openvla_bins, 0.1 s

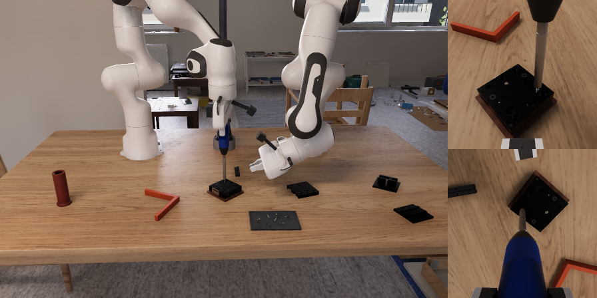R -1 -66 1217, 2 91 41, -14 41 -90, 35. L 102 63 1256, -91 39 14, -2 -38 93, 0. Camera 631, 0 -92 -38

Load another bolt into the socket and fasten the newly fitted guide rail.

128 128 127 128 128 128 0 128 128 128 128 128 128 0
